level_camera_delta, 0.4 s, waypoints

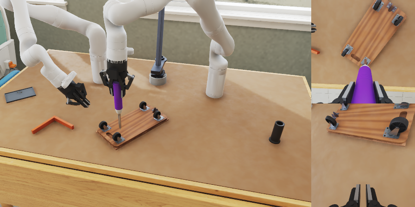R -334 789 1128, 57 82 7, -38 33 -86, 9. L -147 613 958, -6 100 -2, 98 5 -21, 35. Camera 868, 0 57 82, 100 0 0

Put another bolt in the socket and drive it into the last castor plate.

R411501541517529517501 L497532498500500499490
